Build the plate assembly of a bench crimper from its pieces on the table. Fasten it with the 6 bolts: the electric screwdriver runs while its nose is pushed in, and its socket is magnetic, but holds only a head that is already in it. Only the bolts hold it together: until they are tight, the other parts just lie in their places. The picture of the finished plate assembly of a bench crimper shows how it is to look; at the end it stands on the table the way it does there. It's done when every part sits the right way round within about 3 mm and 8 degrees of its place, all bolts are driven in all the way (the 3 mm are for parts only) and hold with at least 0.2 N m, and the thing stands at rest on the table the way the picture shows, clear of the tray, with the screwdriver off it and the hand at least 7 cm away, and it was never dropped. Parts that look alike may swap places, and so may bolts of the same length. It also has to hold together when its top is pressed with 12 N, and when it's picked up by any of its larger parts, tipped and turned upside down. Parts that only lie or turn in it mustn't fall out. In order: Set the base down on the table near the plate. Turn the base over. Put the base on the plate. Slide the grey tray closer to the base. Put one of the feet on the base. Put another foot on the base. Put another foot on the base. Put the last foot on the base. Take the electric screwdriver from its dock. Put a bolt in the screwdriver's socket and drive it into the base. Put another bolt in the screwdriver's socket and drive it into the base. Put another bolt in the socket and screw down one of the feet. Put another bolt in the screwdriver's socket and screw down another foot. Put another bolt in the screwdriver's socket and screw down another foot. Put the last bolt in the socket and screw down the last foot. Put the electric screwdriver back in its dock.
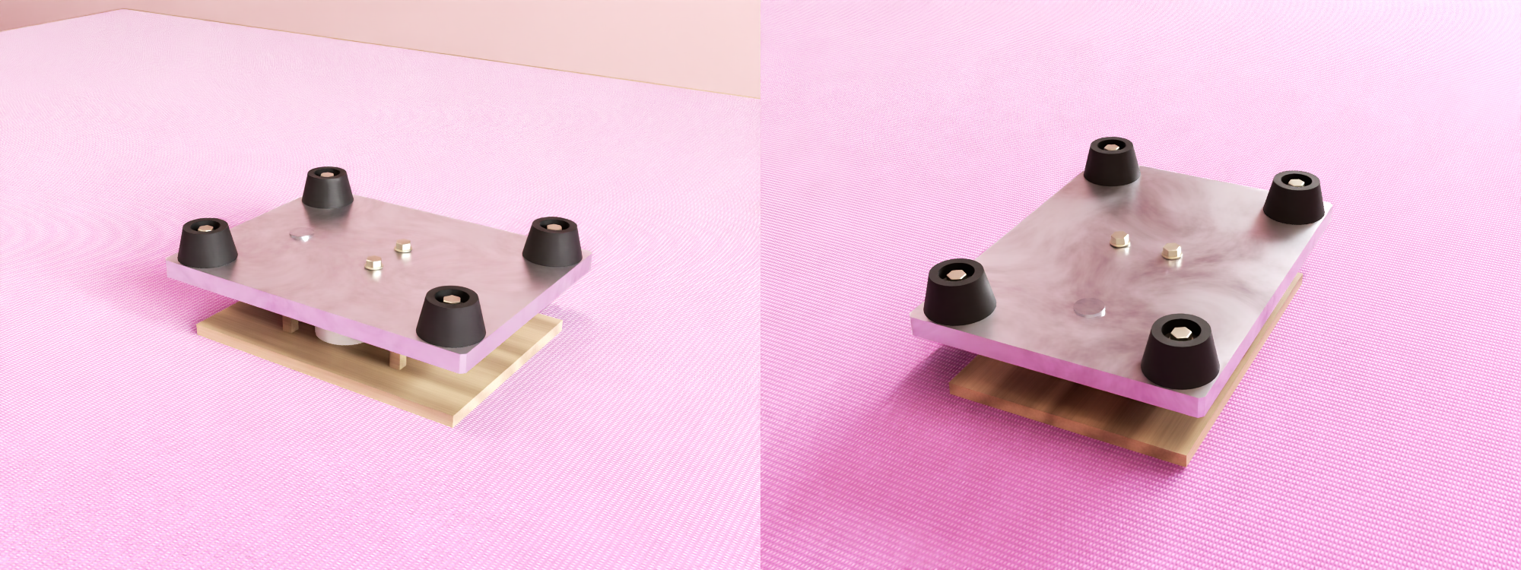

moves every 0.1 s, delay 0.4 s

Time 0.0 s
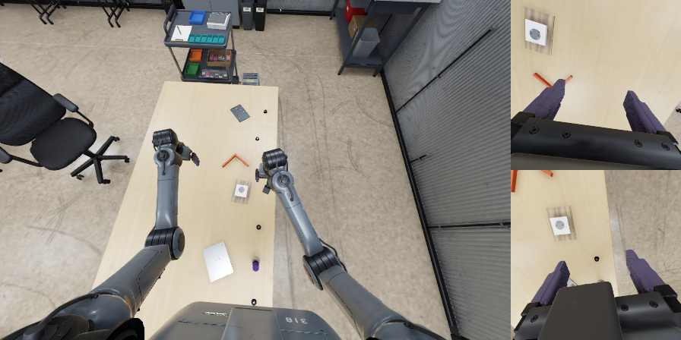C569 R515687312500600500600500493094e551647230 L417692334501600501400501506094e431644245

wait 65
R500500500500500500460 L500500500500500500460
R500500500500500500460 L500500500500500500460
R500500500500500500460 L500500500500500500460
hold
L500500500500500500460
R500500500500500500460 L500500500500500500463
R500500500500500500469
hold
hold
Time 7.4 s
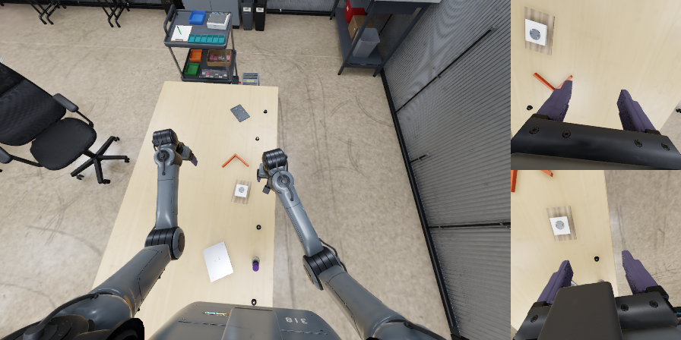C569 R515687312500600500600500493075e551647230 L417692334501600501400501506066e431644245

hold
hold
hold
hold
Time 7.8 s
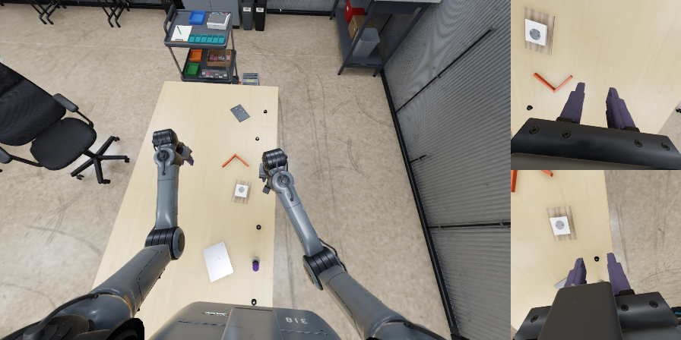C569 R515687312500600500600500493036e551647230 L417692334501600501400501506036e431644245

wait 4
R498502503503499499500
R495506507506499497500
R492510511510498496500
R487514513514496496500
R481520512516494497500
R475526506517492500500e522500502
R471533496516490503500e528499503
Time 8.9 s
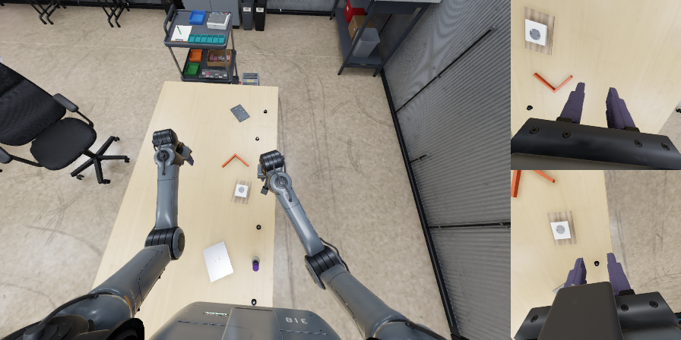C569 R513689314503600506600498494036e552647230 L417692334501600501400501506036e431644245

R470542482512488507500e530497503
R473551465506486510500e530496501
R481557449499487511500e531496500
R493561434492488512500e531495500
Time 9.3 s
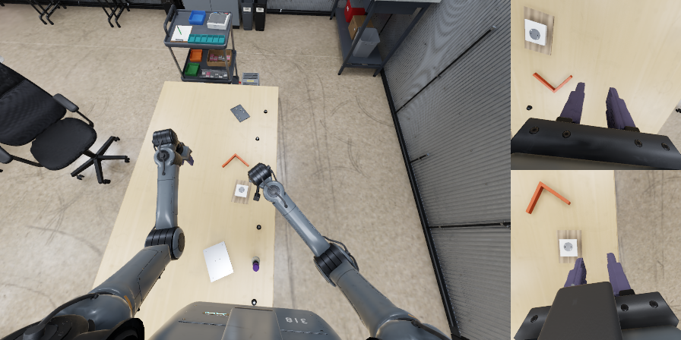C569 R504699318504595530600495503036e560646232 L417692334501600501400501506036e431644245

R505560424486490511500e530494499
R518554420482493509500e528493499
R527546421480496506500e525493499
R531536429481498504500e521493499
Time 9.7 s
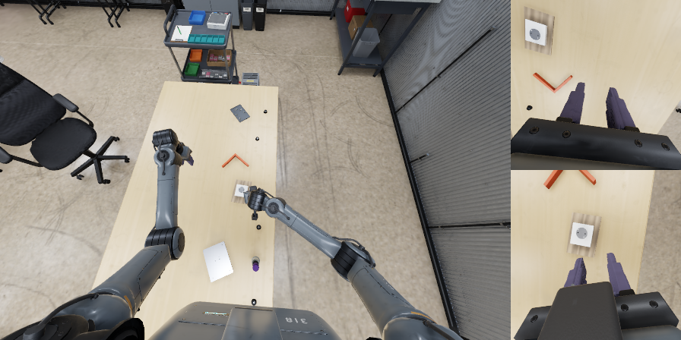C569 R494721301485593535597508522036e573645233 L417692334501600501400501506036e431644245

R530526443483499502500e516494500
R524516459487500500500e511496500
R513508477492500500500
R504503491
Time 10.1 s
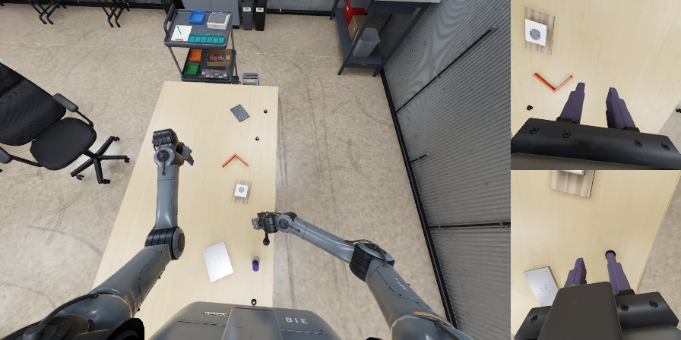C569 R503744267472596509593525526036e585642233 L417692334501600501400501506036e431644245

R500500498
hold
hold
hold
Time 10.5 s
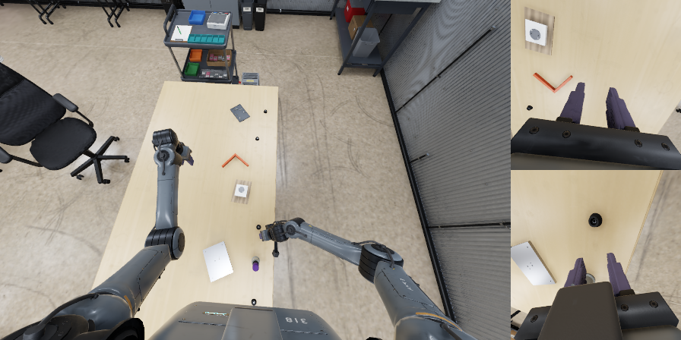C569 R512750252471596494593529522036e590640232 L417692334501600501400501506036e431644245

L500500501
L501500503501499502500
L502499507503498504500
L504500510505498506500
L507500512507497507500
L510501513509497508500
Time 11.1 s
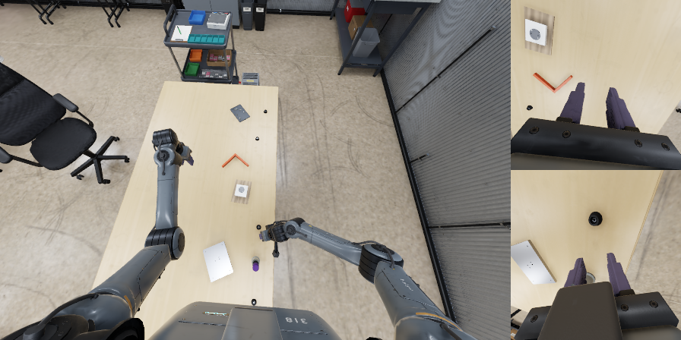C569 R511750252471596493593529522036e590640232 L417692334501600501400501506036e431644245

L514502515511497508500
L520504515512497507500e487500494
L526507512513497506500
L531511507514498504500e483500492
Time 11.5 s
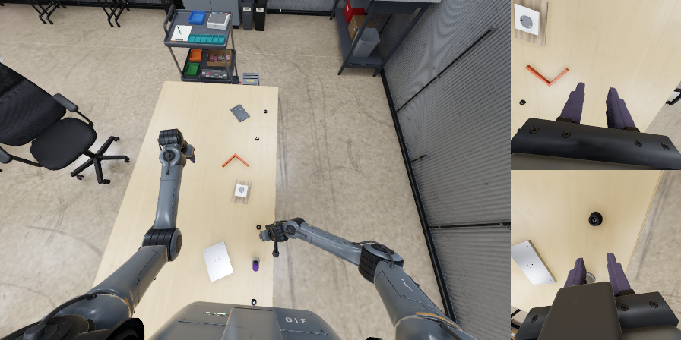C569 R511750252471596493593529522036e590640232 L418692338492599508400492502036e428644245

L538517501515500501500e482500491
L543523493514501498500e482500490
L546529483512501494500e482499489
L548535472509502491500e481498488
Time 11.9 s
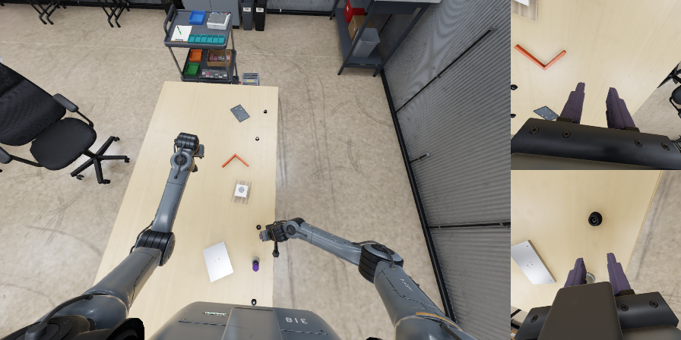C569 R511750252471596493593529522036e590640232 L427694345480595524402481495036e423644243

L548540459506503489500e480498488
L546544447502503487500e480497487
L540547435498503485500e480496487
L534547425494502484500e480495487
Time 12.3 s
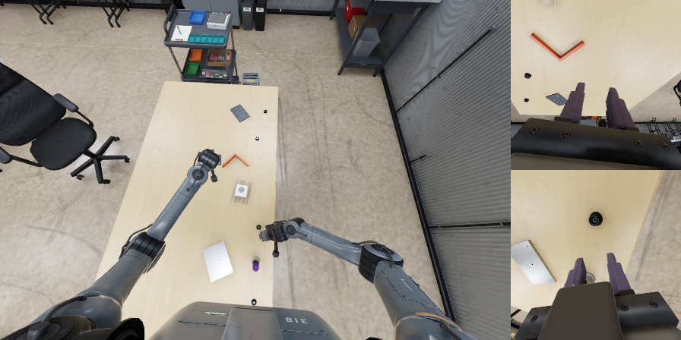C569 R511750252471596493593529522036e590640232 L445703342482588543402484491036e414643239

L526545418491501485500e480495488
L519542413488500486500e481495489
L512537412486499488500e483495490
L505530415485498489500e485494491
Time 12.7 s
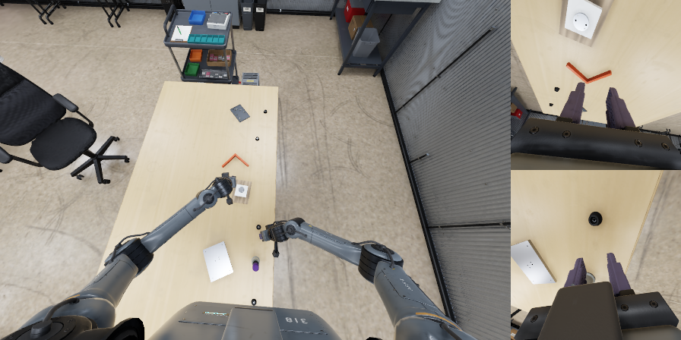C569 R512750252471596493593529522036e590640232 L465723320500588547400503494036e406642234

L500524421485497491500e486494492
L496518429485497493500e488495493
L495513440487497495500e490495494
L494508454490498497500e493496496
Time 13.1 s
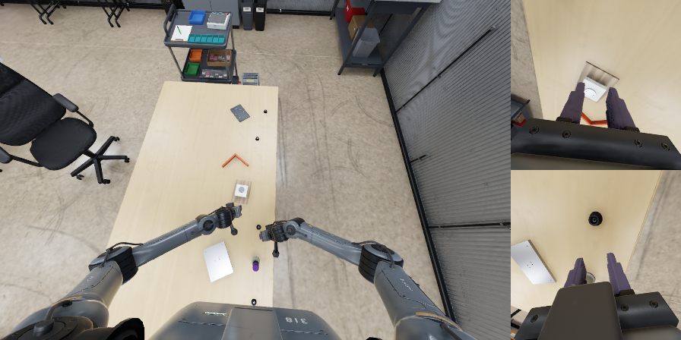C569 R511750252471596493593529522036e590640232 L475741282518593532403522492036e398640229

L495505468493499498500
L497503483496499499500e497499499
hold
L501500500
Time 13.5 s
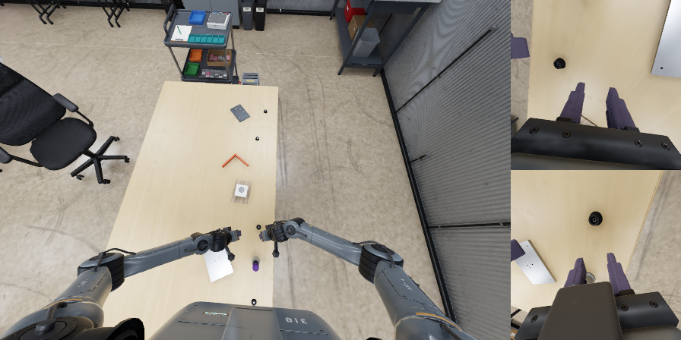C569 R511750252471596493593529522036e590640232 L474749251528595514406530482036e393637226

hold
L500500500
hold
B500500503
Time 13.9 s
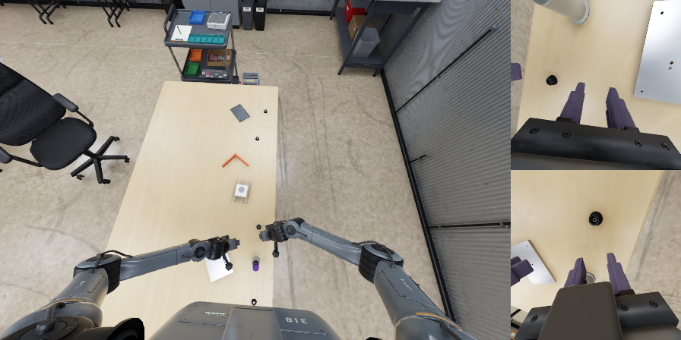C569 R511750252471596493593529522036e590640232 L473751242529595508407530478036e391637225

B501499508
B502498514
B502498520
B503498526
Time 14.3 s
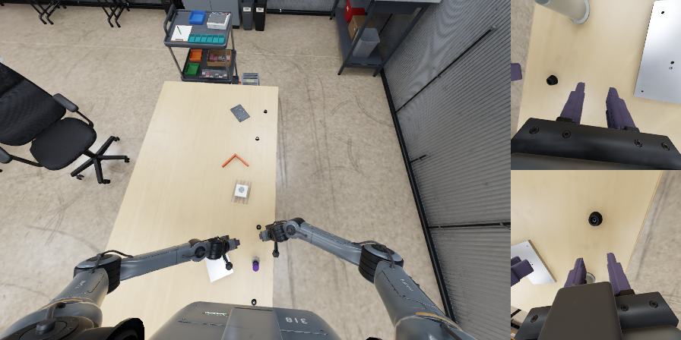C569 R511750252471596493593529522036e591640232 L473751242529595508407530478036e391637225

B504497532
B504496538
B504496543
B505495548
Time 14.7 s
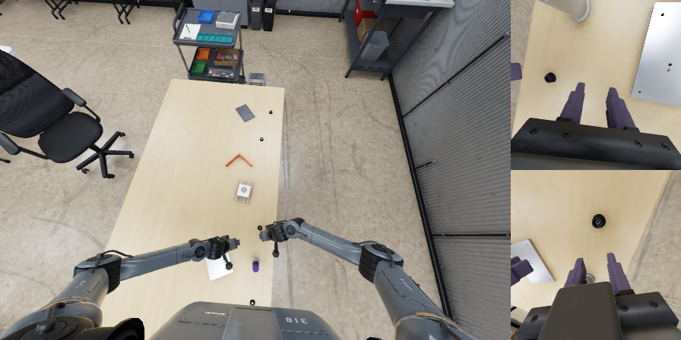C569 R512750252471596493593529522036e591640231 L473751242529595508407530478036e391637226

B506495553
B507495558
B507494562
B507493566
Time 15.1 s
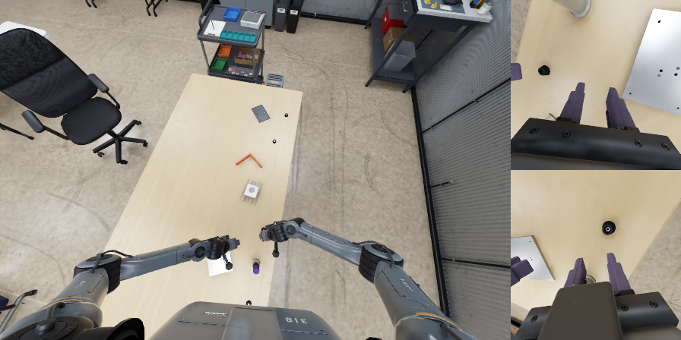C569 R511750252471596493593529522036e591640230 L473751242529595507407530478036e392637227

B508493569
B509494572
B509493575
B509493578
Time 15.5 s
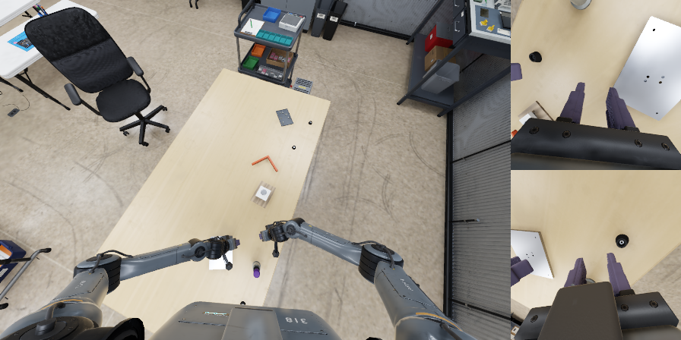C569 R511750252471596494593529522036e591640229 L473751242529595507407530478036e392637228

B509493580
B509493581
B509492582
B509492584
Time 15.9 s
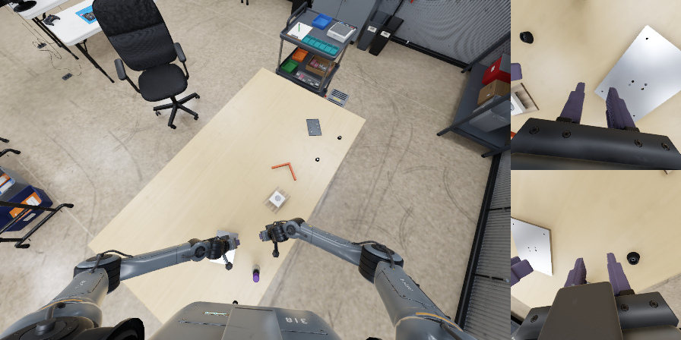C569 R511750252471596494593529522036e591640229 L473751242529595507407530478036e392637228

B509492584
B510492583
R500500500 B510492582
B509493581
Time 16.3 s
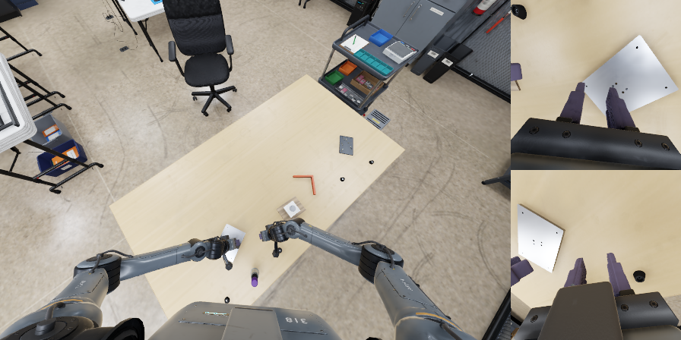C569 R511750252471596494593529522036e591640229 L473751242529595507407530478036e392637228

B509493580
B509493578
B509493575
B508493572
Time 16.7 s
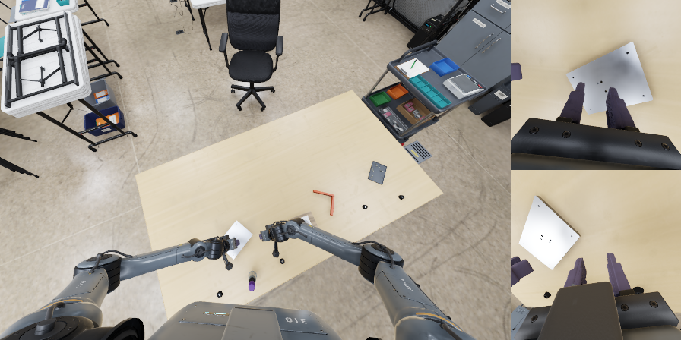C569 R512750252471596494593529522036e591640229 L473751242529595507407530478036e392637228

B507493569
B507494566
B507494562
B507494557
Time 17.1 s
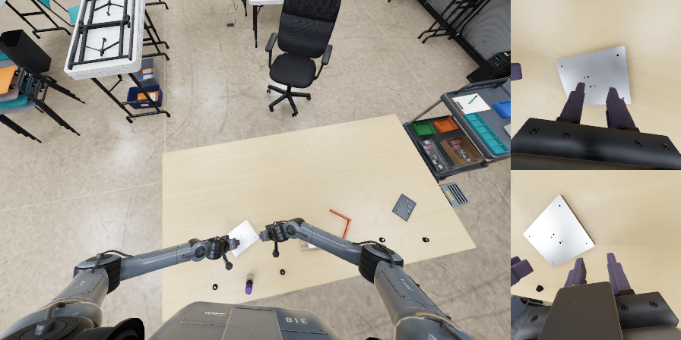C569 R512750252471596494593529522036e591640229 L473751242529595507407530478036e392637228

B506495553
B505496548
B505496543
B504496537
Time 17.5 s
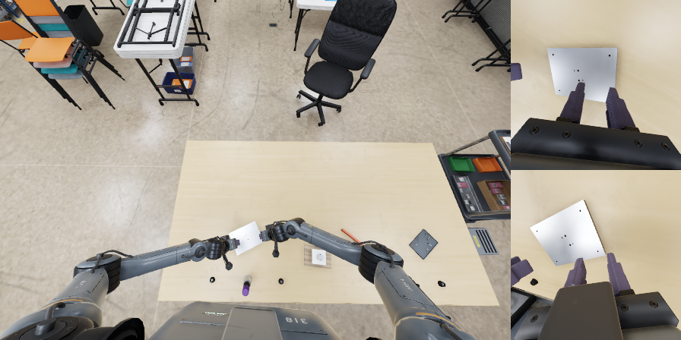C569 R511750252471596494593529522036e591640230 L473751242529595507407530478036e392637227

B503497531
B503498526
B503498520
B502498514
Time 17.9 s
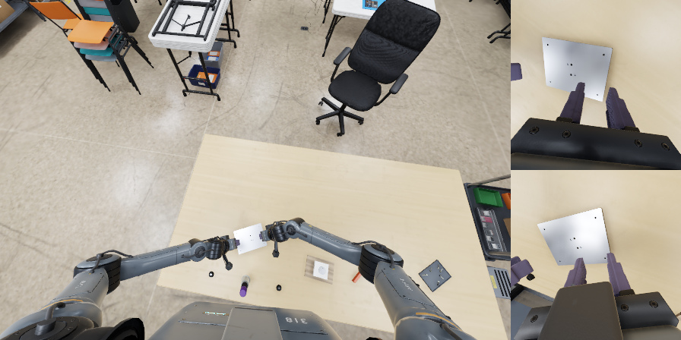C569 R511750252471596493593529522036e591640231 L473751242529595507407530478036e391637226

B501499508
hold
hold
hold
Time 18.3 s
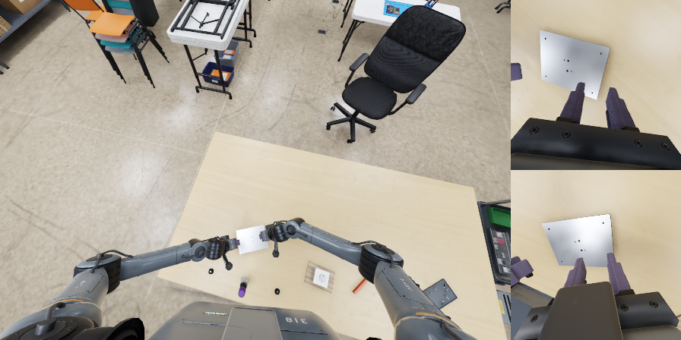C569 R511750252471596493593529522036e591640232 L473751242529595508407530478036e391637226

hold
hold
hold
hold
hold
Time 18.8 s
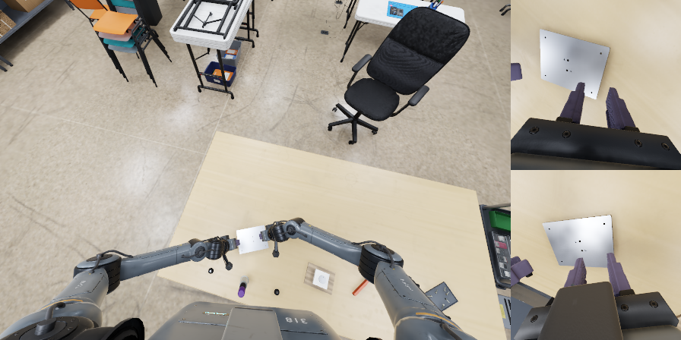C569 R511750252471596493593529522036e590640232 L473751242529595508407530478036e391637225

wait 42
R501505499 L502505501
R502516498500501500500 L505515502500501500500
R503526497500502500500 L508525502500502500500
R504532496500503500500 L510532502500503500500
R503531497 L510531503
R501524498 L506524502500501500500
R498516500 L502517501
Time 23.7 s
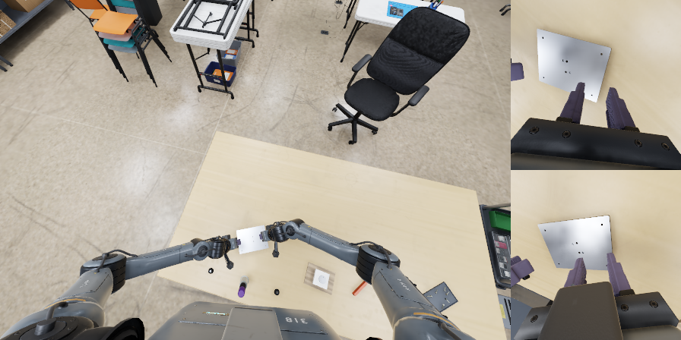C569 R512755251471596494593529521036e589641232 L474755242529595507407530479036e394638225

R498511500 L501512500
R499507500 L502508500
R497504500 L504505500
R494502499 L506502501e506501504
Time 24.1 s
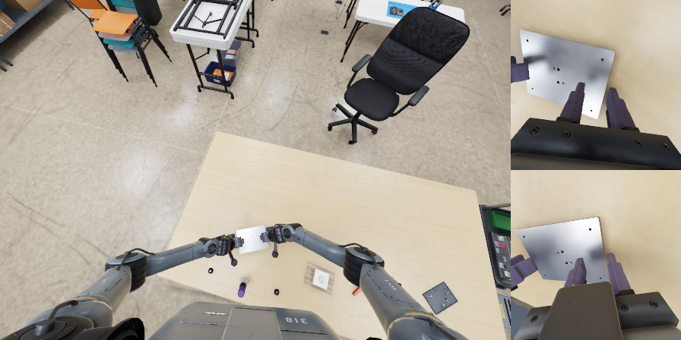C569 R513767250471596494594529519036e580644230 L478768243530595506407530482036e405644226

R494500499 L507500502
R493500498 L508500502
R490500497500500501500 L510500502
R489500497 L512500503
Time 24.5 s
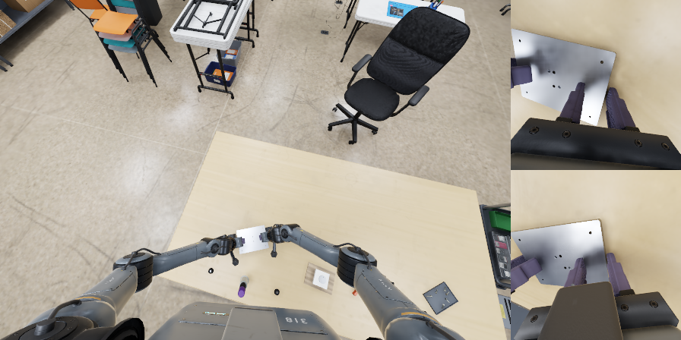C569 R512770250471596494594529519037e576645230 L479771243530595506406530482036e410646226

hold
R490499497500500503507 L511500502501500497507
hold
hold
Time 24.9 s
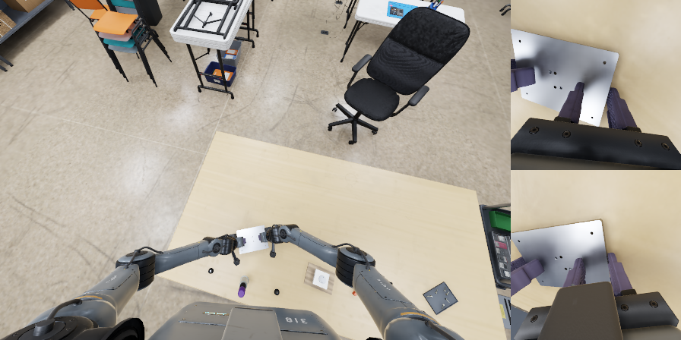C569 R511770250473596495594527518039e575646230 L479771243527596506406528482039e411646227

hold
hold
hold
hold
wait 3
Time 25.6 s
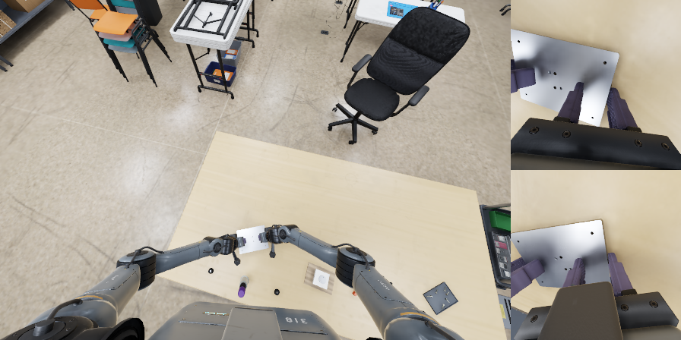C569 R511770250474596495595526518040e575646230 L479771243526596505405527482040e411646227

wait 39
R489495497 L511496503
R489486497e509497502 L512487503
R489477497 L513477503
R489473499 L513472503
R494476497499500504500 L516474503
R504482495499502504500 L526479502501502496500
R516487493499504504500 L538485502501505496500e513504509
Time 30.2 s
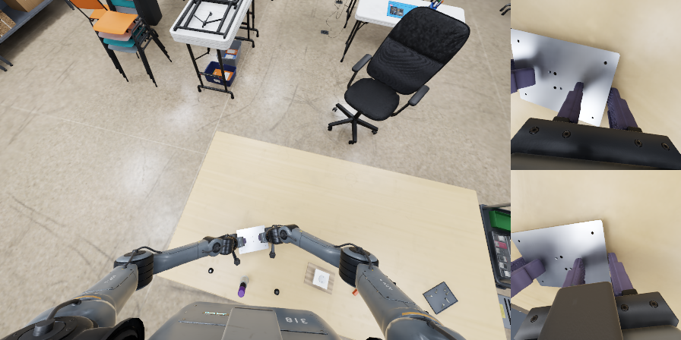C569 R511766250474597496595526518041e577645230 L480768243526596506405527482040e410645227

R524492492499506505500 L546490503500506497500
R524495493499506505500 L546494504500506497500
R517496494500504504500e520492493 L540495502500504497500
R507496496500503504500 L530494502501503497500
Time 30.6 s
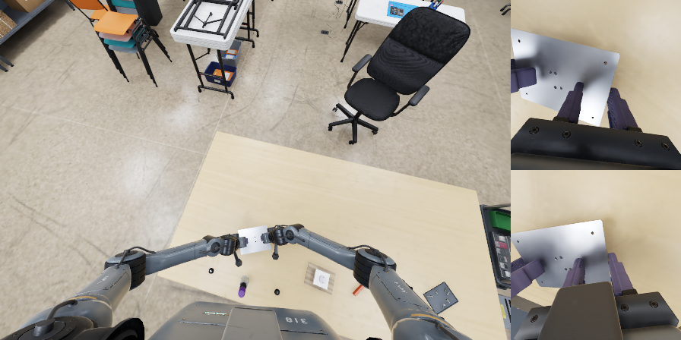C569 R516758249474596496595526515041e587643229 L484759243526596505405527484041e405643227

R497496499
L513496502500500496500
hold
hold
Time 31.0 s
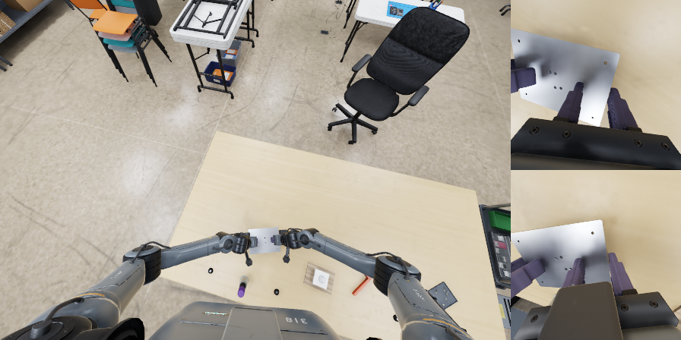C569 R529757247473596498596527508041e599639224 L497758244526597503404526492041e415646231

R489497499
hold
hold
hold
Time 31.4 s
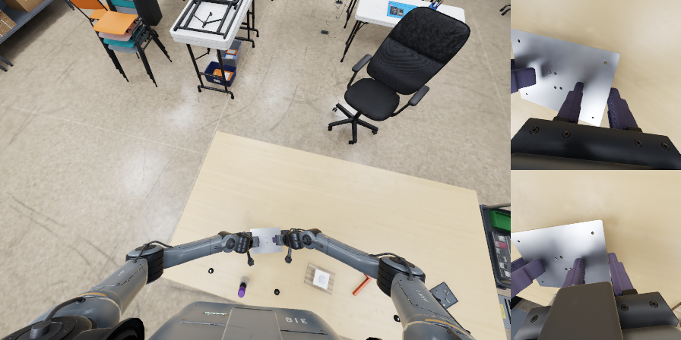C569 R530757247473596498596528506041e601638224 L498758244526597502404526493041e417646231

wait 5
B495497497
B488492492
L513496498 B479486487
B470480482
B462476477
B456472473
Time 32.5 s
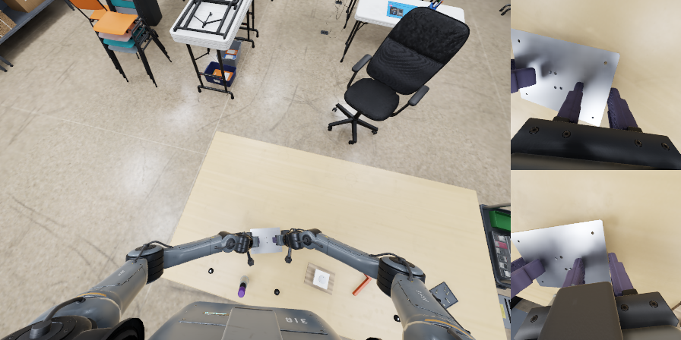C569 R530757248472596499596528506041e601638224 L498758245526597503404526493041e417646231

B451469471
B448467469
B445466467
B444465466
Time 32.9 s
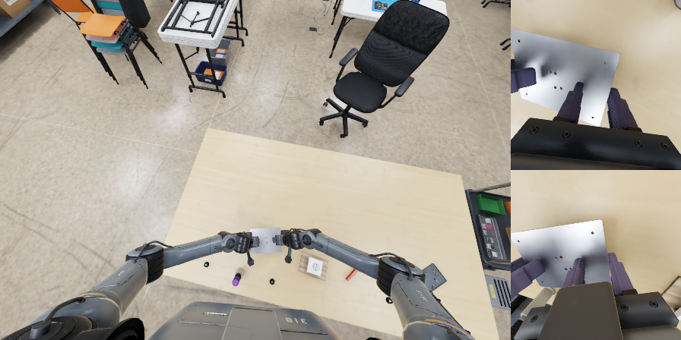C569 R530757247473596498596527506041e601638224 L498758244526597502404526493041e417646231

B445465466
B447467467
B450469470
B455472473
